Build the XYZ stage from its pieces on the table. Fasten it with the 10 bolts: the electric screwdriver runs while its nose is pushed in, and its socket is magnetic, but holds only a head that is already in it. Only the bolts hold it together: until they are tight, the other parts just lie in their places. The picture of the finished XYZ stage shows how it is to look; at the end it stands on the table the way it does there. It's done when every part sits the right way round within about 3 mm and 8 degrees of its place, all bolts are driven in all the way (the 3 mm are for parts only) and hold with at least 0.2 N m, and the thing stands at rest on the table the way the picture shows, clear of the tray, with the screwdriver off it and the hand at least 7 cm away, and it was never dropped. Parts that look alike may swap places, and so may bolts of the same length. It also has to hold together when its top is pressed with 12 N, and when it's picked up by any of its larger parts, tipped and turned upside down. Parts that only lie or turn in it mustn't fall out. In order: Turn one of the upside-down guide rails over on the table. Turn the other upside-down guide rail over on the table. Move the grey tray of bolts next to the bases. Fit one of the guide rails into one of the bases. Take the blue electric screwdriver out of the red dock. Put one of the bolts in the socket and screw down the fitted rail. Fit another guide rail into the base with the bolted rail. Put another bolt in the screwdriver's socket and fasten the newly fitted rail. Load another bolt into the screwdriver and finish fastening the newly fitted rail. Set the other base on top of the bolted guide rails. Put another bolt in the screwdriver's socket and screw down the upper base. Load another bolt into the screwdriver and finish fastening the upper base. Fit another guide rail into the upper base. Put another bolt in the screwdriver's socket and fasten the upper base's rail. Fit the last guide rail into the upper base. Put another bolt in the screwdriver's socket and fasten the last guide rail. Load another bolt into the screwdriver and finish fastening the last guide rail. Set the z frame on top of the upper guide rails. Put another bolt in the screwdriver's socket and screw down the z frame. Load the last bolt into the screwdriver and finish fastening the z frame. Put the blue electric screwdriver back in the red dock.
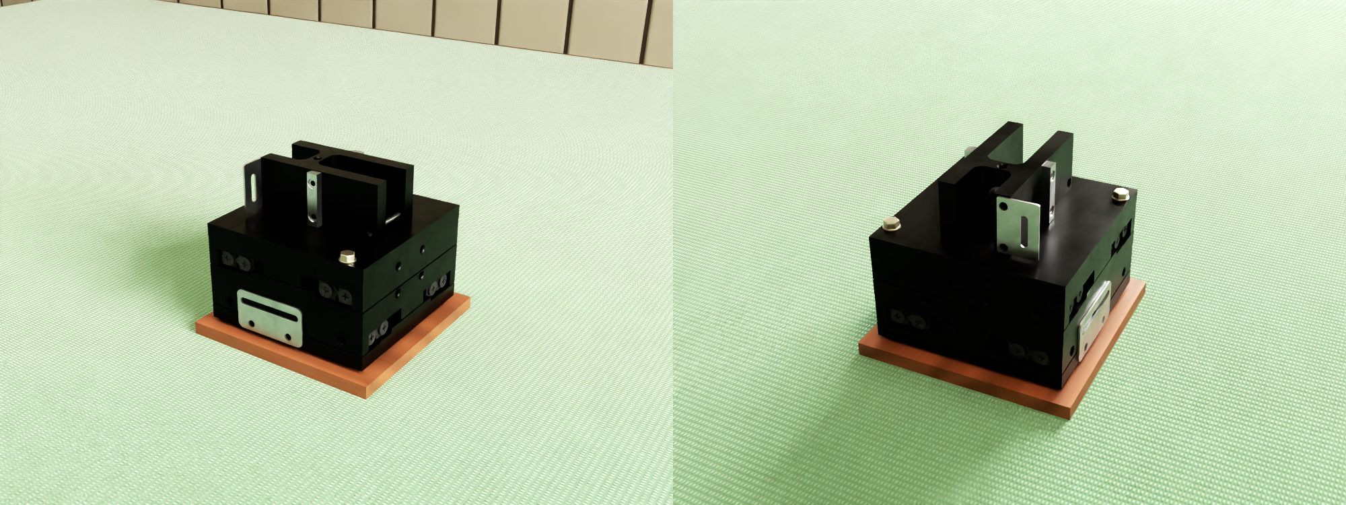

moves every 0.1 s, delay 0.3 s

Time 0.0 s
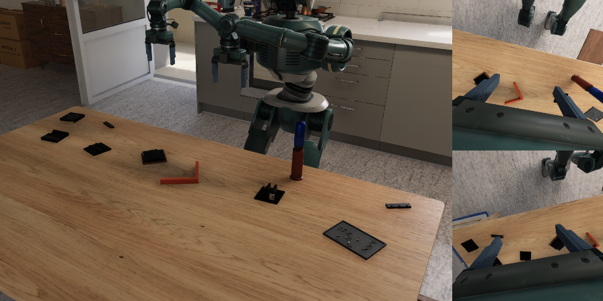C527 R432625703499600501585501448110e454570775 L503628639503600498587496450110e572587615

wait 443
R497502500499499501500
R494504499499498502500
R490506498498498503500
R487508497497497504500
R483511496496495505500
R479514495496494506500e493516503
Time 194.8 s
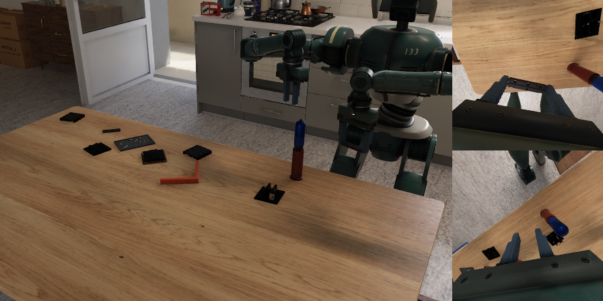C527 R556636611500600501560501420032e524605677 L595651558499600503437497577077e667592534

L478480508500515500500
L487488505500509501500
hold
L499499500
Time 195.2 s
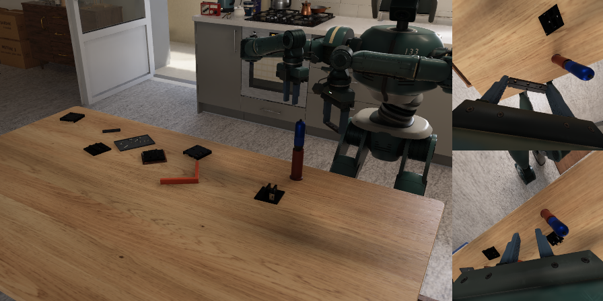C527 R556636611500600501560501420032e524605677 L580636564500600504469497595077e651586545

hold
hold
hold
B500499500
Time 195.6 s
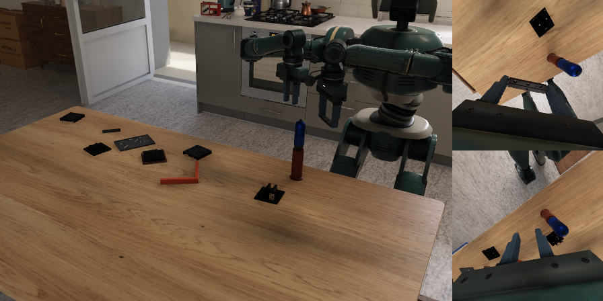C527 R556636611500600501560501420032e524605677 L577634565499600503474496597077e650586545

B501497500
B501494500
B501492500
B501490500
B502488500
B503486500
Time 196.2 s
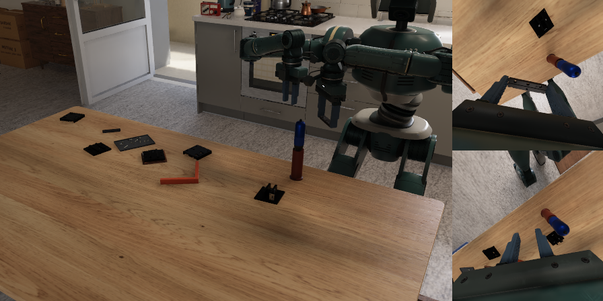C527 R555636612500600501560501420032e522605677 L576634565499600504474496597077e649586546

B503484499
B503482499
B503480500
B504478500
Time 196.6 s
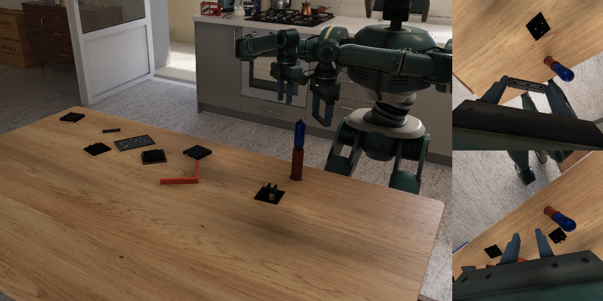C527 R550636614500600501560501420032e516605680 L571634568499600504474496597077e643586548

B504476500
B504475499
B505473499
B505471500
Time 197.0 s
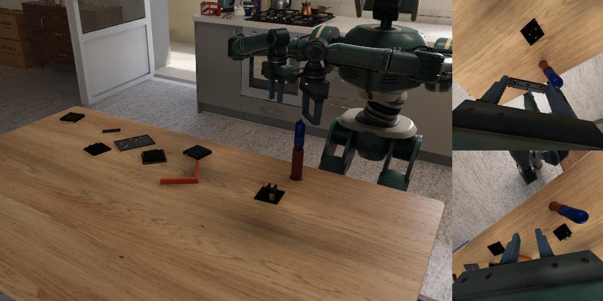C527 R543636617500600501560501420032e510605683 L564634571499600504474496597077e637586551

B505470500
B505469500
B506467499
B506465499
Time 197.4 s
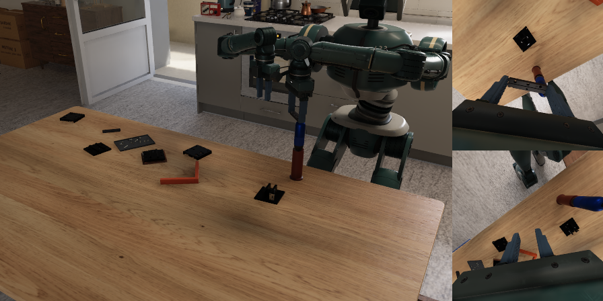C527 R532636622500600501560501420032e499605687 L553634575499600504474496597077e626586556

B506464499
B506464500
B507462500
B507461499
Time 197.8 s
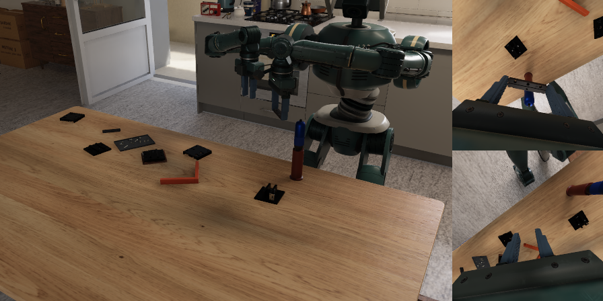C527 R517636628500600501560501420032e483605695 L538634582499600504475496597077e609586563

B507460499
B507460499
B507460500
B507459500
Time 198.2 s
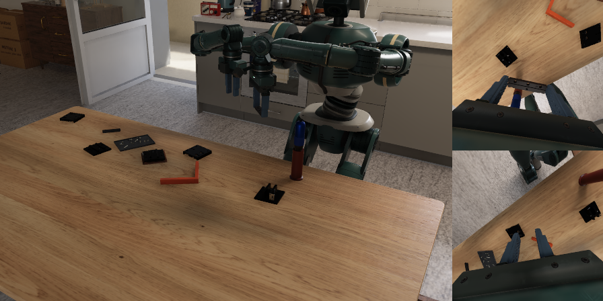C527 R501636635500600501559501420032e468605701 L522634588499600504475496597077e593586569

B507459499
B507458499
B507458499
B507458500
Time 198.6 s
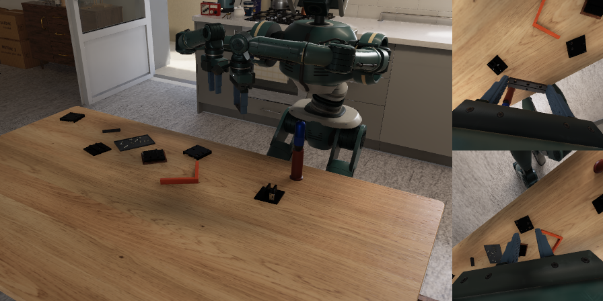C527 R485636642500600501559501420032e451605708 L506634595499600504475496597077e577586576

B507459499
B507459499
B507459499
B507459500
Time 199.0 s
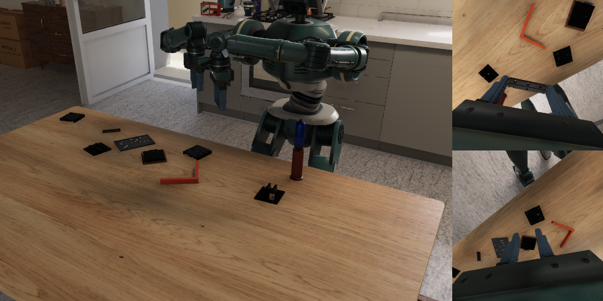C527 R469636649500600501559501419032e435605716 L490634602499600503475496597077e560586583

B507460500
B507461500
B506462499
B506463499
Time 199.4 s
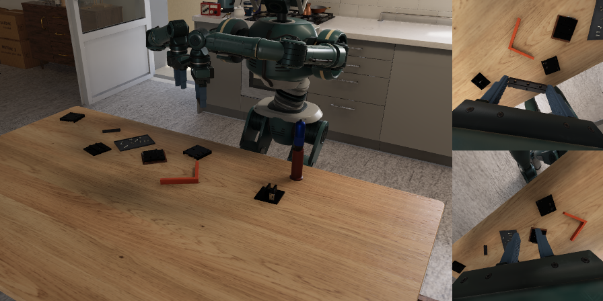C527 R454636655500600501559501419032e423605721 L475634609499600503475496597077e548586588

B506464499
B506465500
B506466500
B506467499
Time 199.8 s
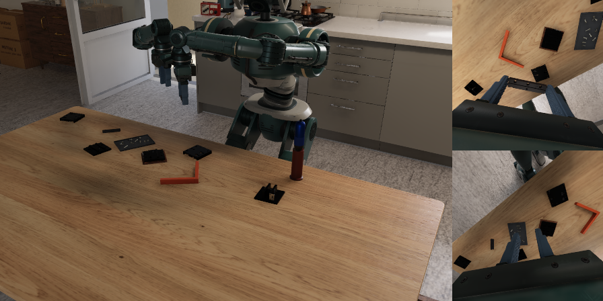C527 R439636662500600501559501419032e408605728 L460634615499600503475496597077e532586595

B505469499
B505470500
B505472500
B505474499
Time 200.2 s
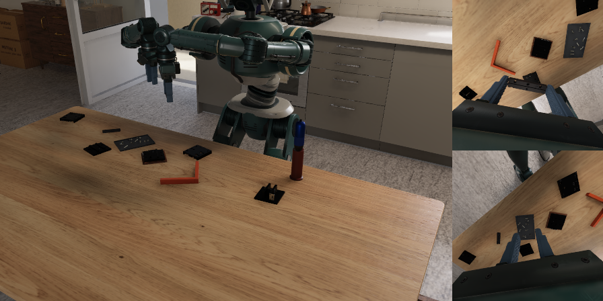C527 R425636668500600501559501419032e394605734 L446634621499600503476496597077e519586601

B504476499
B504477500
B504479500
B503481500
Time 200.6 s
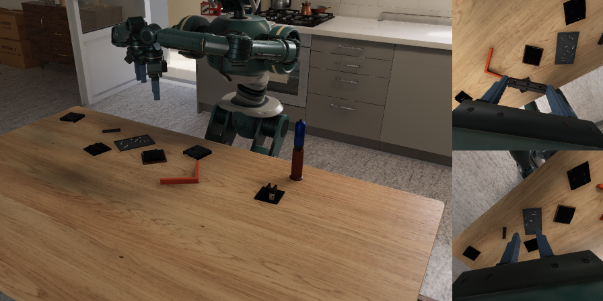C527 R413636674500600501559501419032e380605740 L433634627499600503476496597077e505586607

B503483500
L501499500 B502485500
B502487499
B502489499
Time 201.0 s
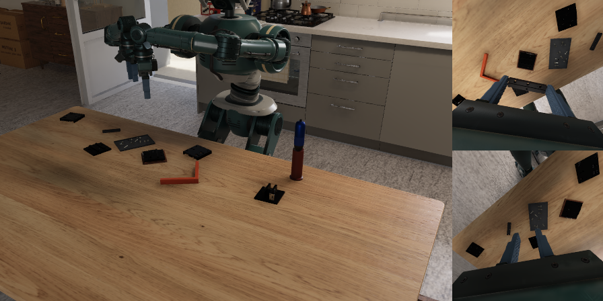C527 R405636677500600501559501419032e373605743 L425634630499600504476496597077e497586610

B502491500
B501493500
B501495500
hold
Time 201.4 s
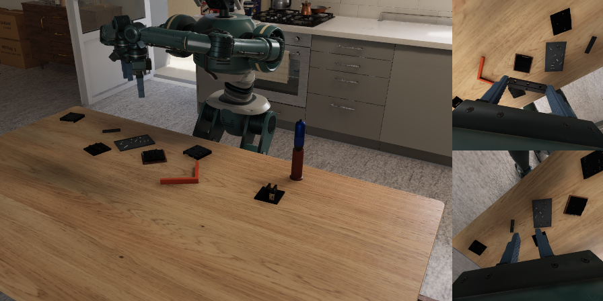C527 R400636680500600501558501419032e368605746 L420634633499600503476496597077e492586612

hold
hold
hold
hold
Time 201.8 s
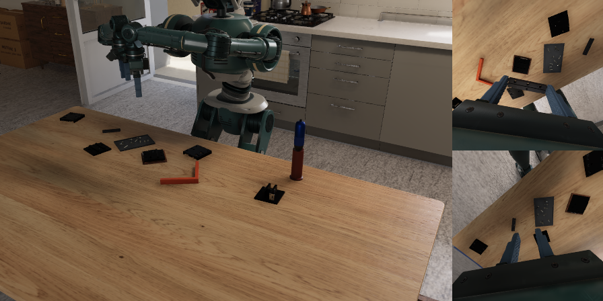C527 R398636680500600501558501419032e367605746 L419634633499600503476496597077e491586612

hold
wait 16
L500503500
L500509499
L501520498
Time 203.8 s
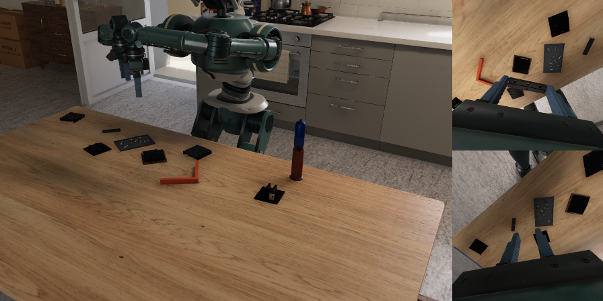C527 R398636680500600501558501419032e367605746 L419634633499600504476496597077e491586612

L501532497
L502542496
L501546495
L501548495
